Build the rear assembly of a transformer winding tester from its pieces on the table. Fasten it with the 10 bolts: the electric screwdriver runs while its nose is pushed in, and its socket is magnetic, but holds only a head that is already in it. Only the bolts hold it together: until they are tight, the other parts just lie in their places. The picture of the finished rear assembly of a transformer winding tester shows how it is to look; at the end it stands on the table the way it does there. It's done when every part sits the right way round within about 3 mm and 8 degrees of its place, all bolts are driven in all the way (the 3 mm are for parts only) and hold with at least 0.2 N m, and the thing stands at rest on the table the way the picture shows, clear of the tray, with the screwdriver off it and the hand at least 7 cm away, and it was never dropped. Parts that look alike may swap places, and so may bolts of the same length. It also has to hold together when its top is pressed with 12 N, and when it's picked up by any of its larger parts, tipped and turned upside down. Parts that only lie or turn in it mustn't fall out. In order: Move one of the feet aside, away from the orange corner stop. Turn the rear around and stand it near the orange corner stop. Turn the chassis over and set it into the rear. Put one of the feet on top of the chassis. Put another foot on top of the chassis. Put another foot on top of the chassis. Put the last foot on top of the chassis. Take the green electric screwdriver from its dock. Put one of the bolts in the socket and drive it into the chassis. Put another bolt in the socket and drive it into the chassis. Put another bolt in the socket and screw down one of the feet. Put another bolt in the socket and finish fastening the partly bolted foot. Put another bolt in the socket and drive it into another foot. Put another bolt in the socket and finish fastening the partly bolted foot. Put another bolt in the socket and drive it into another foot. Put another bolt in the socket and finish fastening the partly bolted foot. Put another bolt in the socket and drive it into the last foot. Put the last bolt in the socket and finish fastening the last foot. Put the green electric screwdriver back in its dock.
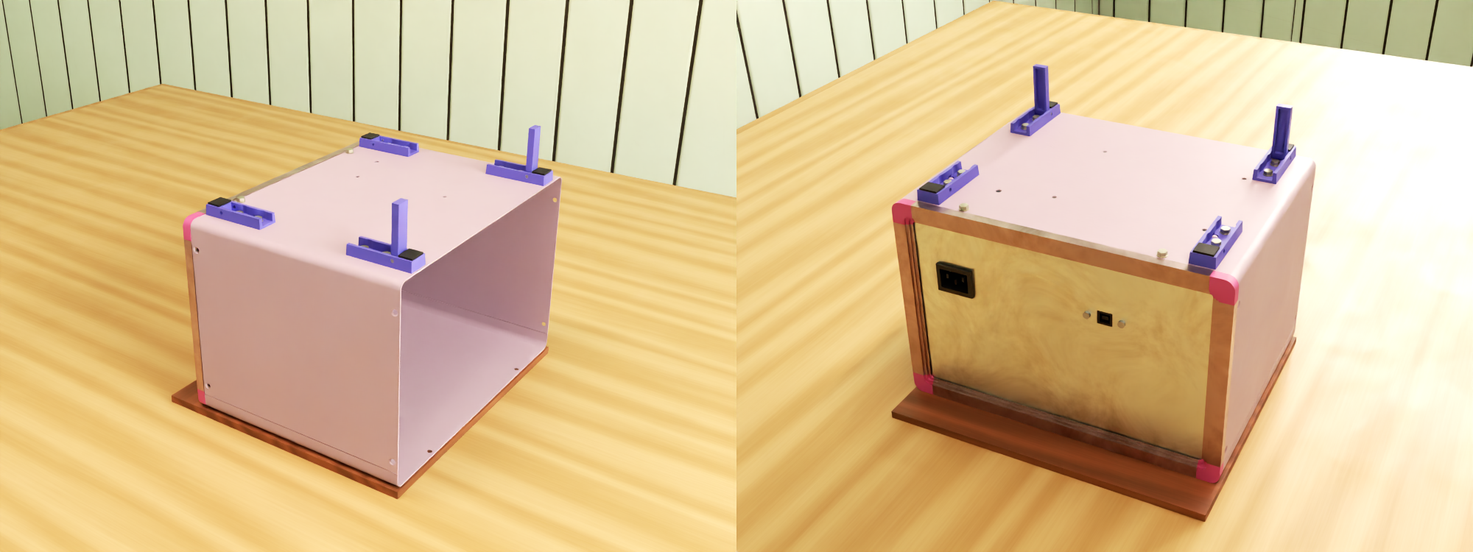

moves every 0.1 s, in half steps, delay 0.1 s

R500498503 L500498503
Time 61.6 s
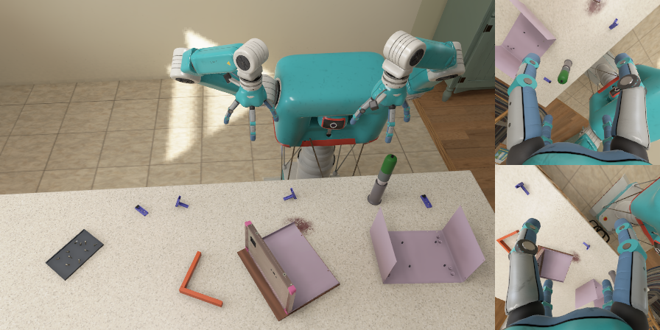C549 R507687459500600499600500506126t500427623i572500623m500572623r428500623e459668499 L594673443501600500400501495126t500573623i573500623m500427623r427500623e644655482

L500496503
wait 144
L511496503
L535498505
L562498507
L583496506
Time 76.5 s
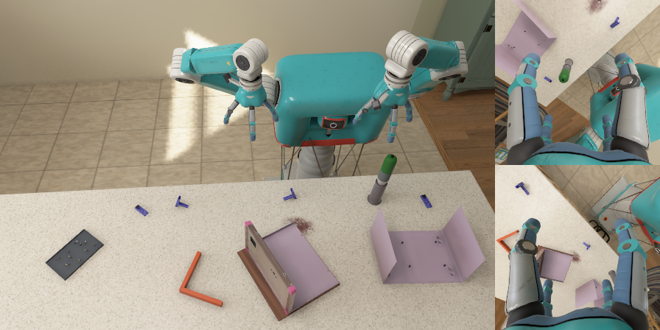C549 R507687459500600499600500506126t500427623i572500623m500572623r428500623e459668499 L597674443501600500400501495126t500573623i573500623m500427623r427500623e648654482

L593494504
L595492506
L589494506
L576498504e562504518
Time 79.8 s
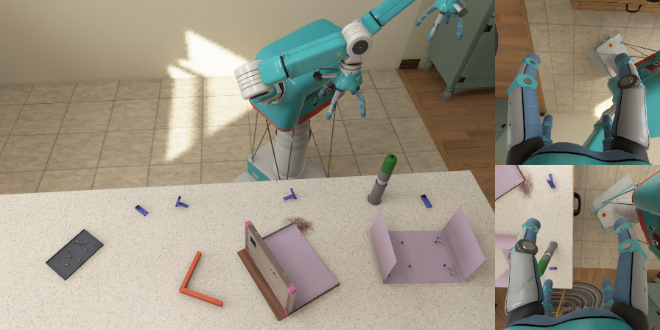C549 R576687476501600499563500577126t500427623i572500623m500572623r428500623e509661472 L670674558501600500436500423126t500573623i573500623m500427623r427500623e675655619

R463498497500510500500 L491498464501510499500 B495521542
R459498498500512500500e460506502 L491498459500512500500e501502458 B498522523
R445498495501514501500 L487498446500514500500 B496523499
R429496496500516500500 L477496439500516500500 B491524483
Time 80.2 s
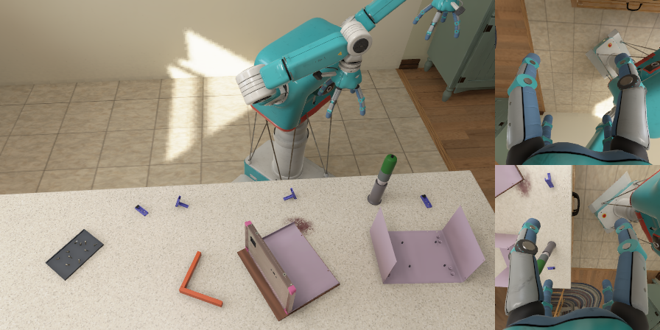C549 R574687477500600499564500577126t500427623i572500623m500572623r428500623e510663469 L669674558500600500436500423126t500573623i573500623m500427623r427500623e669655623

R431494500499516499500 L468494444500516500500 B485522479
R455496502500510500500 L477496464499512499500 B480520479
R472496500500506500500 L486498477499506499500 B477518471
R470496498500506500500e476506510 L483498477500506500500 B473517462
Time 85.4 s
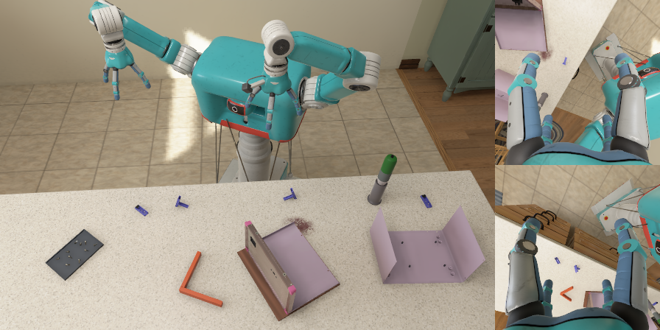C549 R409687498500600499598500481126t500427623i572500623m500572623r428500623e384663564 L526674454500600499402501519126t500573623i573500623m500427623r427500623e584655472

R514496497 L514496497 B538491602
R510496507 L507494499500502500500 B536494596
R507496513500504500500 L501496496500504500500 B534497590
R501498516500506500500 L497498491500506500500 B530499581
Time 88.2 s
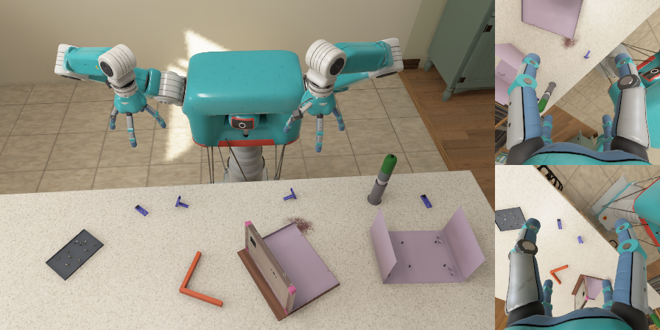C549 R425687453500600499600500503126t500427623i572500623m500572623r428500623e375662496 L549674436501600500400501497126t500573623i573500623m500427623r427500623e599650479

Re493468510 Le514470503
Re491468508 Le511468503
Re493470507 Le510470502
Re493470507 Le510472502
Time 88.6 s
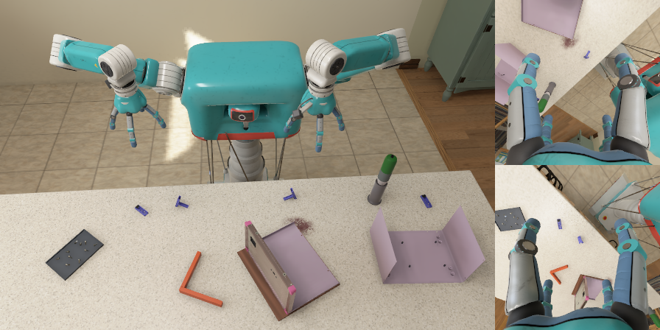C549 R425687453501600499600499503126t500427623i572500623m500572623r428500623e373655498 L549674436501600500400501497126t500573623i573500623m500427623r427500623e601643480

Re494474506 L500496503e508476500
Re496478504 L500494503e507478502
R500496503
Re497486503 L500494500e503488500
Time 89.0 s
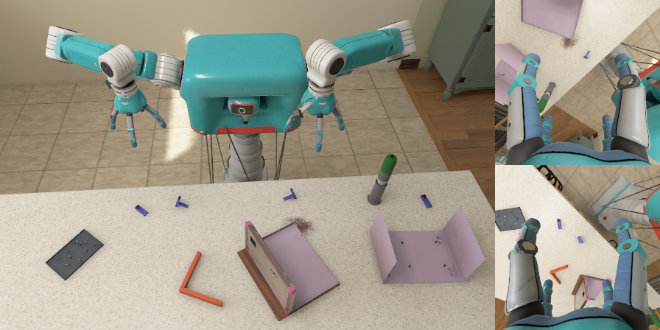C549 R425687453500600499600500503126t500427623i572500623m500572623r428500623e372650500 L549674436501600500400501497126t500573623i573500623m500427623r427500623e603637480

R499494501
L500494503
R500496503
hold
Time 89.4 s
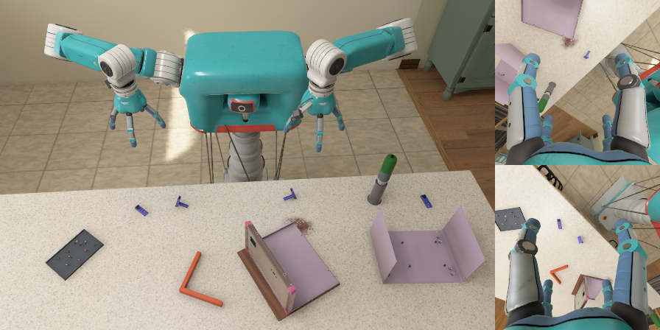C549 R425687453501600499600499503126t500427623i572500623m500572623r428500623e372648500 L549674436501600500400501497126t500573623i573500623m500427623r427500623e604636480

hold
hold
hold
hold
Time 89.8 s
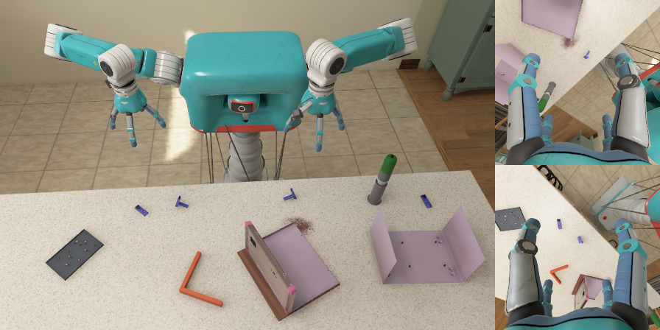C549 R425687453501600499600499503126t500427623i572500623m500572623r428500623e372648500 L549674436501600500400501497126t500573623i573500623m500427623r427500623e604636480

hold
hold
hold
hold
hold
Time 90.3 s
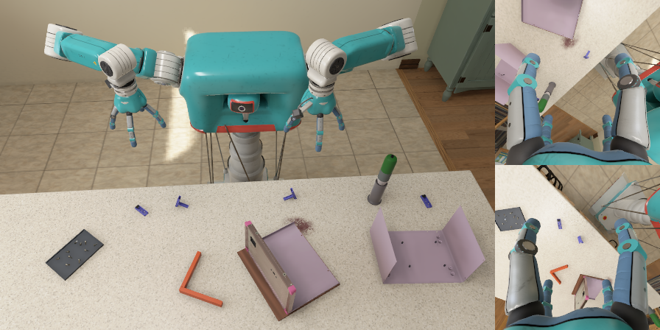C549 R425687453501600499600499503126t500427623i572500623m500572623r428500623e372648500 L549674436501600500400501497126t500573623i573500623m500427623r427500623e604636480

hold
hold
hold
hold
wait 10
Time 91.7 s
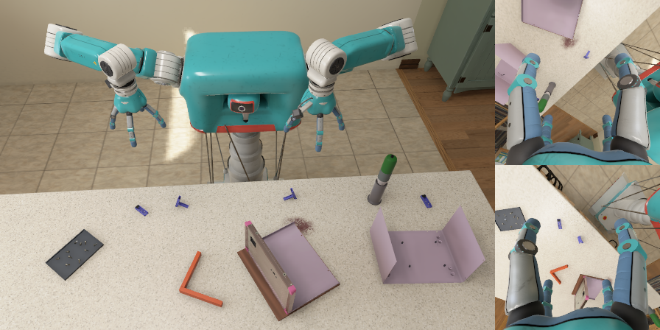C549 R425687453501600499600499503126t500427623i572500623m500572623r428500623e372648500 L549674436501600500400501497126t500573623i573500623m500427623r427500623e604636480

hold
hold
hold
hold
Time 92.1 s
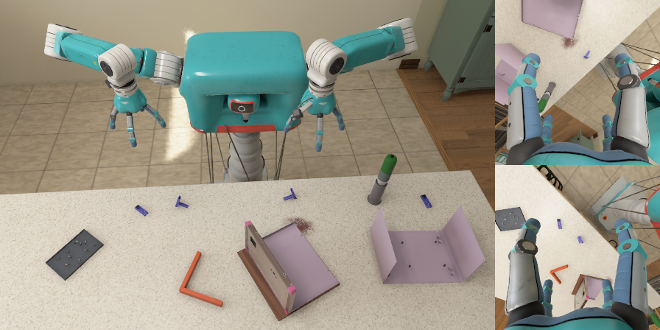C549 R425687453501600499600499503126t500427623i572500623m500572623r428500623e372648500 L549674436501600500400501497126t500573623i573500623m500427623r427500623e604636480

hold
hold
hold
hold
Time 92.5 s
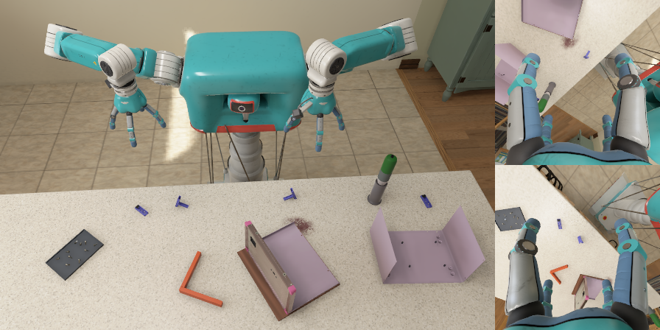C549 R425687453501600499600499503126t500427623i572500623m500572623r428500623e372648500 L549674436501600500400501497126t500573623i573500623m500427623r427500623e604636480

hold
hold
hold
Li503500499r497500499
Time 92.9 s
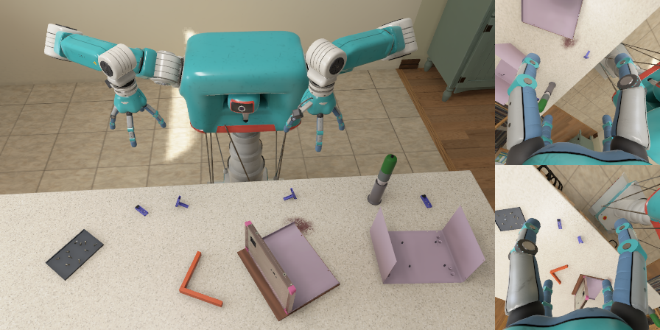C549 R425687453501600499600499503126t500427623i572500623m500572623r428500623e372648500 L549674436501600500400501497126t500573623i573500623m500427623r427500623e604636480

Li510500495r490500495
Li515500492r485500492
Li514500492r486500492
Li511500493r489500493
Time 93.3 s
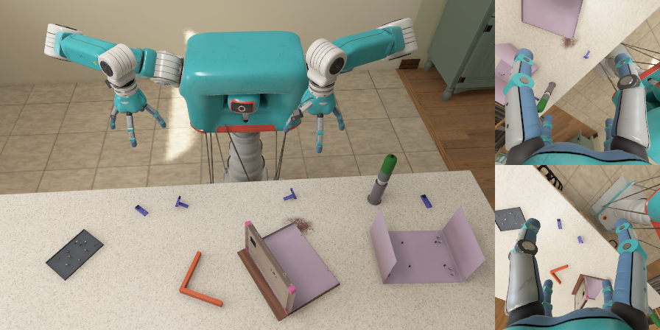C549 R425687453501600499600499503126t500427623i572500623m500572623r428500623e372648500 L549674436501600500400501497126t500573623i583500618m500427623r417500618e604636480

Li510500493r490500493
Li508500494r492500494
hold
hold
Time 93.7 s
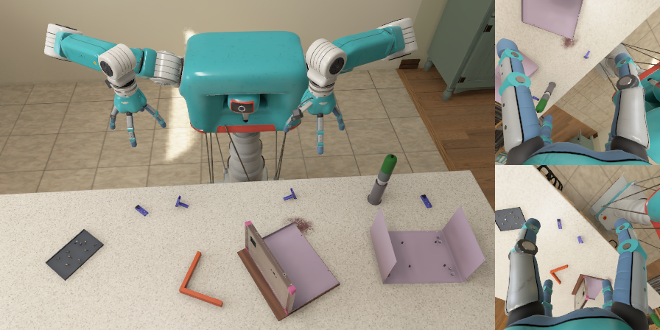C549 R425687453501600499600499503126t500427623i572500623m500572623r428500623e372648500 L549674436501600500400501497126t500573623i595500610m500427623r405500610e604636480

hold
hold
hold
hold
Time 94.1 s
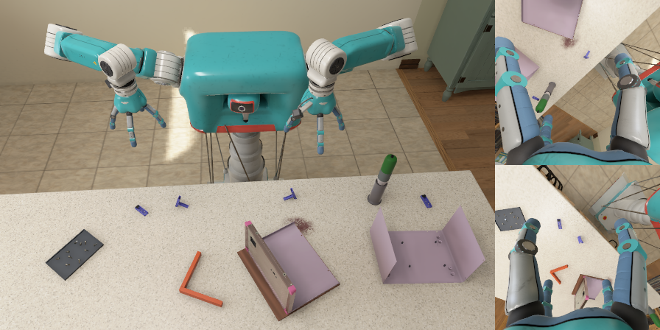C549 R425687453501600499600499503126t500427623i572500623m500572623r428500623e372648500 L549674436501600500400501497126t500573623i596500609m500427623r404500609e604636480

hold
L499500501499504501500t500494500m500506500
L496514504499516504500t500488500m500512500
L496532507497530508500t500488500m500512500
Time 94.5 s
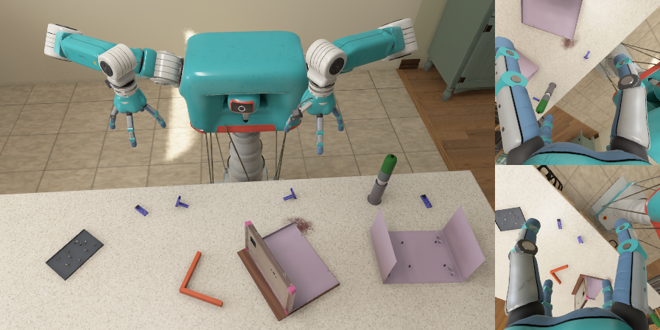C549 R425687453501600499600499503126t500427623i572500623m500572623r428500623e372648500 L549675436500600499400500500125t500569624i596500609m500431624r404500609e604636480

L496556510496542513500t500490500m500511500
L496576515493550513500t500493500m500511500
L493592521491552514500t500495500m500511500e545540498
L490598524491550514500t500495500m500511500
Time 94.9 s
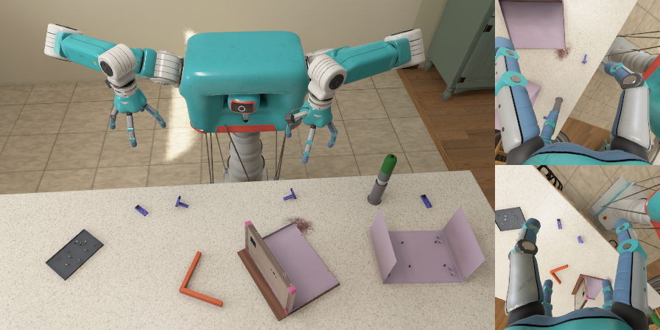C549 R425687453501600499600499503126t500427623i572500623m500572623r428500623e372648500 L548689439491600497405493532098t500556624i596500609m500445624r404500609e611642479

L493600524490548513500t500495500m500511500
L493598521487548513500t500493500m500511500
L493596518487546513500t500492500m500505500e530544496
L493596518486544511500t500492500m500505500
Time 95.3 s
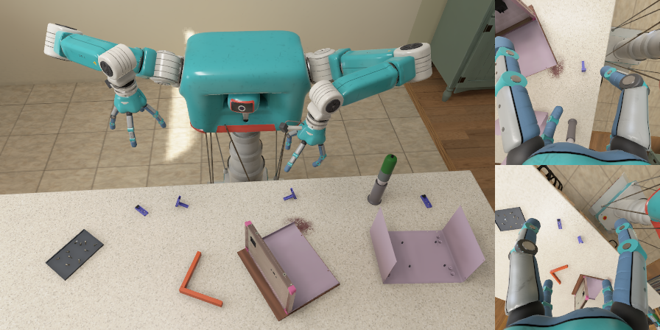C549 R425687453501600499600499503126t500427623i572500623m500572623r428500623e372648500 L545711443480598494424489564079t500550624i596500609m500458624r404500609e620652478

L496596515486544511500t500492500
L496596513484546510500t500493500
L497590511483546511500t500496499i499500501m500510498r501500501
L496578510481544510500t500489497i496500503m500521494r504500503e514544495
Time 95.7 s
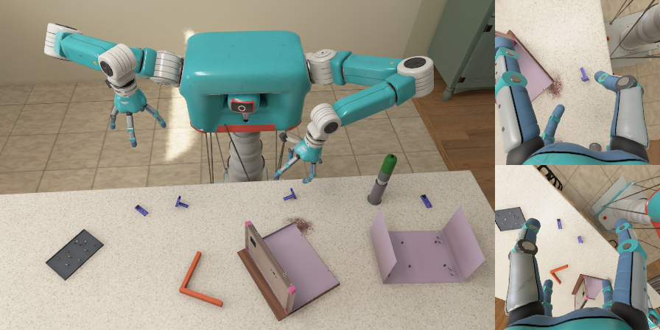C549 R425687453501600499600499503126t500427623i572500623m500572623r428500623e372648500 L544733445470595491451493587066t500540624i596500609m500461624r404500609e624663476

L498562507483538508500t500499500i500500499m500499500r500500499
L500548506487528507500i501500499r499500499
L500540503493514504500
L500530503
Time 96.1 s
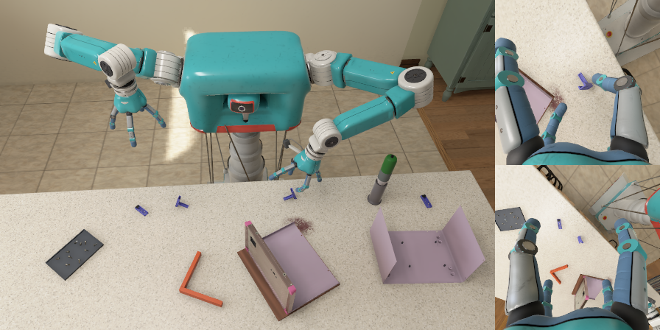C549 R425687453501600499600499503126t500427623i572500623m500572623r428500623e372648500 L543746447462592490474500597059t500538623i595500609m500465623r404500609e627672476

L499514501
hold
hold
hold
